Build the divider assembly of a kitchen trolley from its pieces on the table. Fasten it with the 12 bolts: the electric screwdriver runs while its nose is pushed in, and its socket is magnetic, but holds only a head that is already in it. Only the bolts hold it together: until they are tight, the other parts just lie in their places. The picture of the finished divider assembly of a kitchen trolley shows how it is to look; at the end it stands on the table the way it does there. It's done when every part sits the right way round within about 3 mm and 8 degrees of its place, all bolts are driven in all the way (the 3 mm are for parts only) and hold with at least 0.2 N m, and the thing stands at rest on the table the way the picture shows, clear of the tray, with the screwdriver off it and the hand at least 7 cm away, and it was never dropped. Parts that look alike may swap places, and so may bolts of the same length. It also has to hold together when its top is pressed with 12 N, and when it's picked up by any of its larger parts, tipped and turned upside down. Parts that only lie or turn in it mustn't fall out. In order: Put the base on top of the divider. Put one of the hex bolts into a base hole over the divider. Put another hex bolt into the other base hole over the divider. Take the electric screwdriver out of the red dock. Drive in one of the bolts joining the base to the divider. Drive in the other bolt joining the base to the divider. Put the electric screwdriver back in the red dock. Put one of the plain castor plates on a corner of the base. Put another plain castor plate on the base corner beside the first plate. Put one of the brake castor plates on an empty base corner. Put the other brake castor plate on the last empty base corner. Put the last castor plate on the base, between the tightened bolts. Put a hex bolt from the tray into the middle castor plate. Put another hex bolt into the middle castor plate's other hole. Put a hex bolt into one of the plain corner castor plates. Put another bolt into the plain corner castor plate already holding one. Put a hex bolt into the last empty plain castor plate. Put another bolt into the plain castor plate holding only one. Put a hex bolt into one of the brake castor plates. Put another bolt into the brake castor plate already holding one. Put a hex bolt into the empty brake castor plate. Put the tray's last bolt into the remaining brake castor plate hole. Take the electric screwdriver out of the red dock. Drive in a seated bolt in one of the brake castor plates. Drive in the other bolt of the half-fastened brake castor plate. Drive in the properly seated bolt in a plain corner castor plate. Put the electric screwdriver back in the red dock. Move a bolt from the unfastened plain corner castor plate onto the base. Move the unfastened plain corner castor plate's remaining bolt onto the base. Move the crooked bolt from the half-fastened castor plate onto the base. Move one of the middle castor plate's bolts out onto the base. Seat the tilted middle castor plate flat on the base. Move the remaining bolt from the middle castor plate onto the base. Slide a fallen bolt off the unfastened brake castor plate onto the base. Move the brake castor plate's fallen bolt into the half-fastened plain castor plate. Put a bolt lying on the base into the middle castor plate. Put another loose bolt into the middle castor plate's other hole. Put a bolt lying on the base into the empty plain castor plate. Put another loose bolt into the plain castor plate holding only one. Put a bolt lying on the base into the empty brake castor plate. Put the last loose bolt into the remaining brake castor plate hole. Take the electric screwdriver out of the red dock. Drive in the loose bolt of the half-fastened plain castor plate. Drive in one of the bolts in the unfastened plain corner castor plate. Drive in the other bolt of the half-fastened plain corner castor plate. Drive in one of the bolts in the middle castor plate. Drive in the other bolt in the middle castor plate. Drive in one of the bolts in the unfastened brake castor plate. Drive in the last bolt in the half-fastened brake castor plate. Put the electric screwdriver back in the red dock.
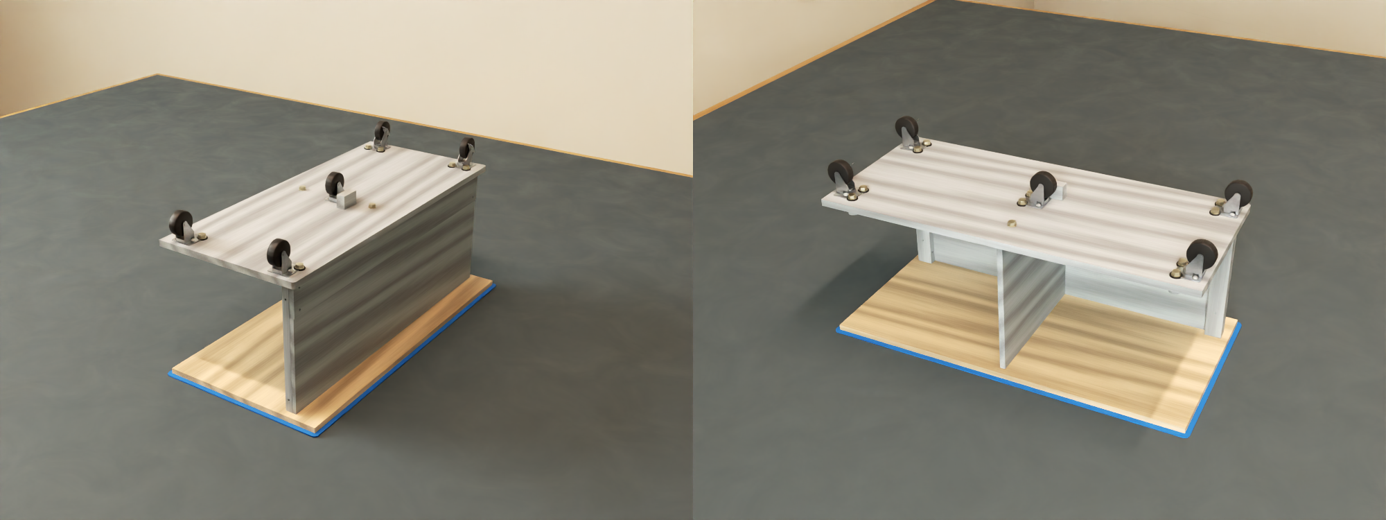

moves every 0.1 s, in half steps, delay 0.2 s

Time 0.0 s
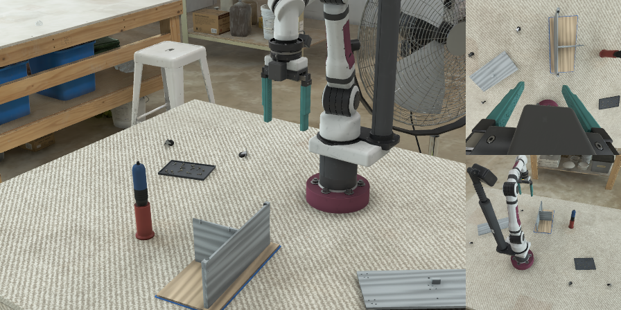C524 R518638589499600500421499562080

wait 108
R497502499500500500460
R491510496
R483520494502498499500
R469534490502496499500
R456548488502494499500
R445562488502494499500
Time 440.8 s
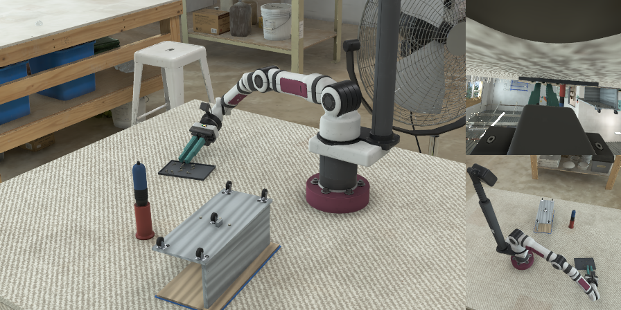C524 R451720728451539422585500447012

R500502500
R500500500500500500496
hold
R500502500500500500497
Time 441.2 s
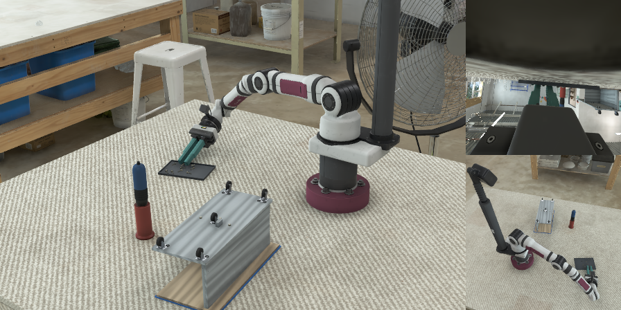C524 R451721728451539422585500447007

hold
hold
hold
hold
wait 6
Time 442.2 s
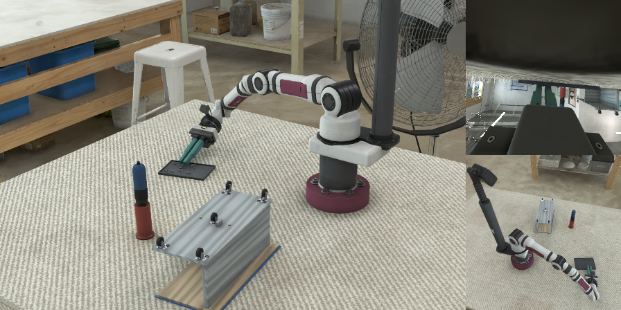C524 R451721728451539422585500447006

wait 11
R500498500
R500492500
R499484498503498501500
R498474492504496502500
R496468477507488508500
R491466457511476512500
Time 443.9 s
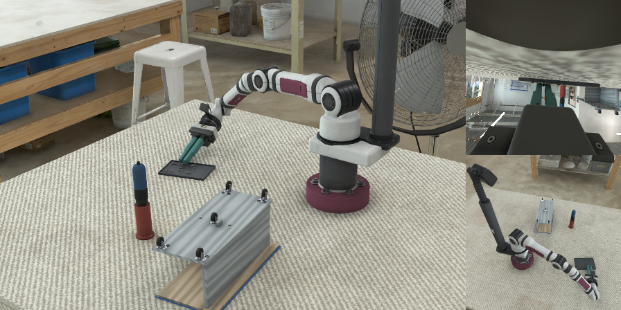C524 R451720728451540422585501447006

R489468433515464519500
R488472412519452526500
R490476402522446531500
R490476399523442533500
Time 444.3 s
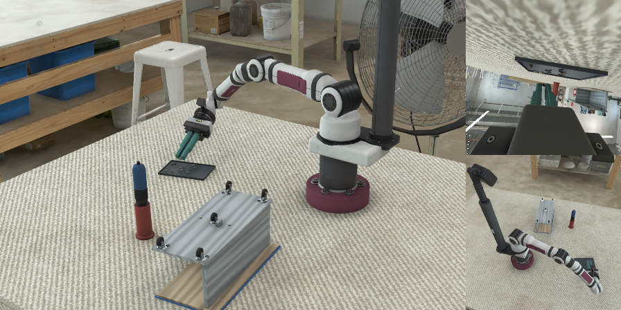C524 R449713719460542419592512462006

R491476401522440534500
R494476402520440535500
R498474404518440536500
R499474406517440534500
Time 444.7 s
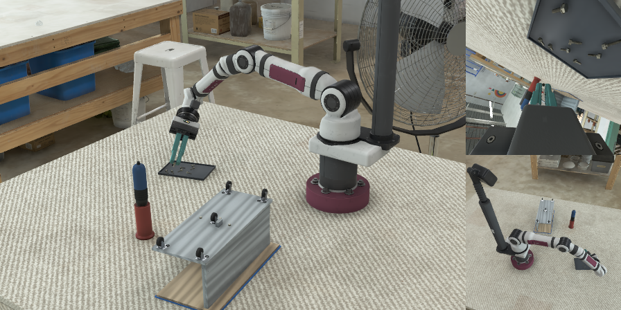C524 R447708699484550415593537504006

R499474410517440534500
R500476412516440535500
R503478413516440535500
R504478415516440535500
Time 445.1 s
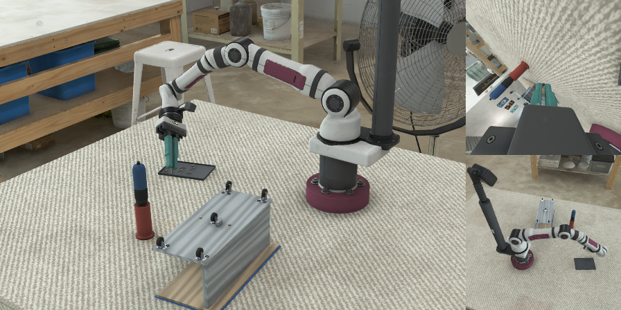C524 R447703679506560420569555546006

R506476418514440536500
R506476418511440535500
R509476419508440534500
R511478420508440534500
